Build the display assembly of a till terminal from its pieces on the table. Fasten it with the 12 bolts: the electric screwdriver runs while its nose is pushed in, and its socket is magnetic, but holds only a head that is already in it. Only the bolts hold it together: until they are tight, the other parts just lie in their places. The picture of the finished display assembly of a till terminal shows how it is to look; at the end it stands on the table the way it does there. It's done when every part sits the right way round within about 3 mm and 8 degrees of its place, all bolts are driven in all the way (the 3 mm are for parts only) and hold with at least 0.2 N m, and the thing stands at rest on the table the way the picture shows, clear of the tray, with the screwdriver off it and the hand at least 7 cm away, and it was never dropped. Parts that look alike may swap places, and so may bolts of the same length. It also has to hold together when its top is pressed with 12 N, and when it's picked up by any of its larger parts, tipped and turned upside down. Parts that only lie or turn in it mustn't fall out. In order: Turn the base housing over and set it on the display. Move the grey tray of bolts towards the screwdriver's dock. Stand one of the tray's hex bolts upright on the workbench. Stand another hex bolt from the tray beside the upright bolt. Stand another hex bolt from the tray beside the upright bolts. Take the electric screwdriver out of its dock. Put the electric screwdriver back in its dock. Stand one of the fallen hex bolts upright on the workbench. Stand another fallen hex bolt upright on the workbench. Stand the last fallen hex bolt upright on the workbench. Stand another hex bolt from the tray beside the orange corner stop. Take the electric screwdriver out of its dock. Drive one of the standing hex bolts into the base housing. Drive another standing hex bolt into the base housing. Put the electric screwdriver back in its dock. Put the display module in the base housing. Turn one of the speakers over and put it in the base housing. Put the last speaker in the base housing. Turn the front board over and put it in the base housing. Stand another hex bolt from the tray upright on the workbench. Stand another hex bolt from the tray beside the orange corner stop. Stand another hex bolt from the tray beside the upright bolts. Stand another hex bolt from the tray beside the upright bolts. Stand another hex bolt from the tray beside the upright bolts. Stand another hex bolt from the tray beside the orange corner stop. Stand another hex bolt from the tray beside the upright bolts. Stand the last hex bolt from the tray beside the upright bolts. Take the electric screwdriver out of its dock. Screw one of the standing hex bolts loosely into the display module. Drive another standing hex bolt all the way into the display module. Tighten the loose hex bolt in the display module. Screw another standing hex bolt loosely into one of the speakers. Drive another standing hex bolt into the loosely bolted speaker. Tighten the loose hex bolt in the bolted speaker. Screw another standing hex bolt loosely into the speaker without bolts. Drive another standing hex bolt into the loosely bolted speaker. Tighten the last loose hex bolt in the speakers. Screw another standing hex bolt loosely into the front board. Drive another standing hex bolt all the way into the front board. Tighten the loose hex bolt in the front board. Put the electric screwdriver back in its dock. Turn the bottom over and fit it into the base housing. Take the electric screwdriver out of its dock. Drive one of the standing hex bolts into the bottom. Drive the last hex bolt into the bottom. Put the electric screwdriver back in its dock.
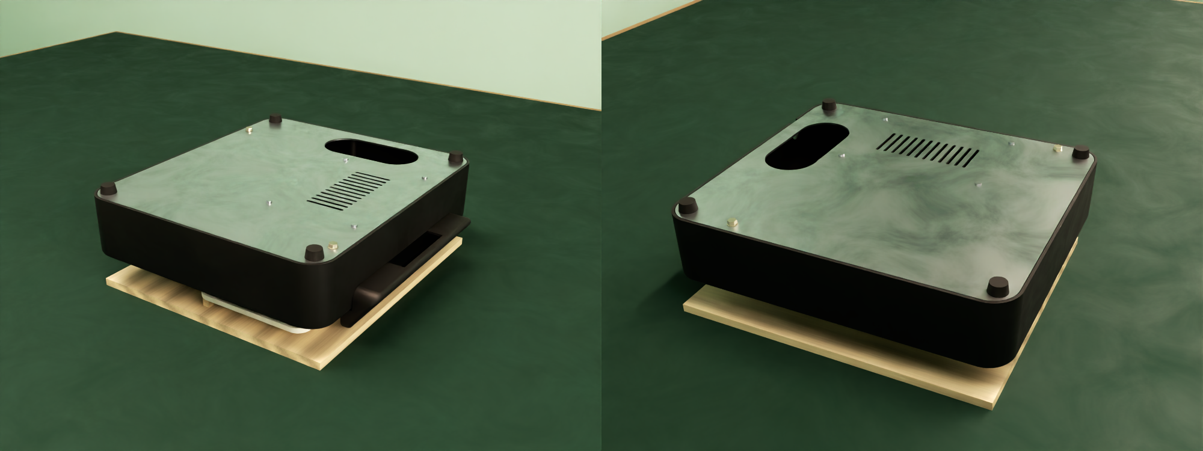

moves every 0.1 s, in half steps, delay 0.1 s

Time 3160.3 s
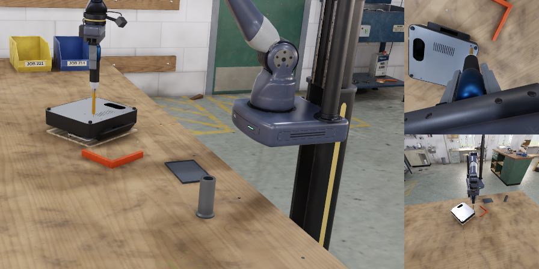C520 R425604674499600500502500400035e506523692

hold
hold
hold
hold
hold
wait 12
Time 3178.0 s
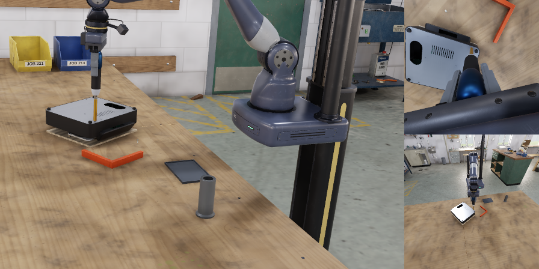C520 R426609674499600500502500400035e505524692

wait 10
R502504502
R502508502
hold
hold
R502506502
hold
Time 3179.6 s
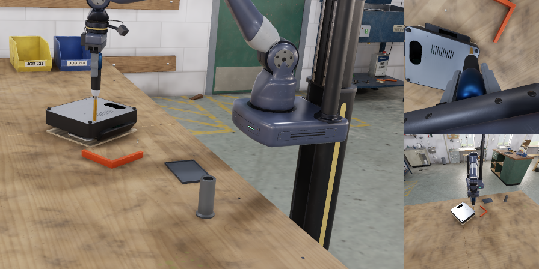C520 R426610674498600500502500400035e505524692

hold
hold
hold
R500504502
R500506502
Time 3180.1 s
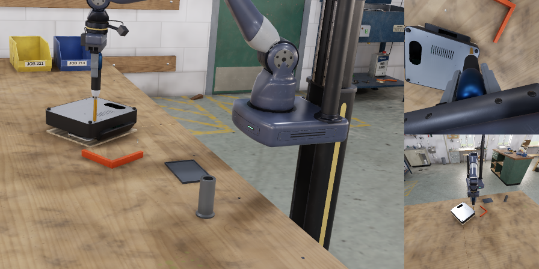C520 R426610674498600500502500400035e505524692

hold
hold
hold
hold
hold
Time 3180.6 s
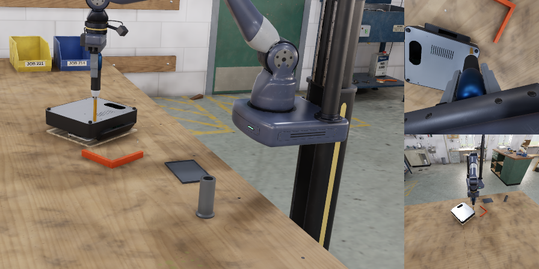C520 R426610674499600499502499400035e505524692

hold
hold
hold
hold
hold
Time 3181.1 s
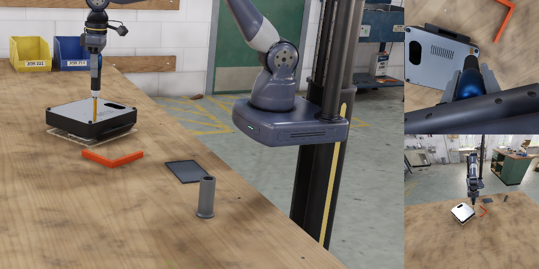C520 R426610674499600499502499400035e505524692

hold
hold
hold
hold
hold
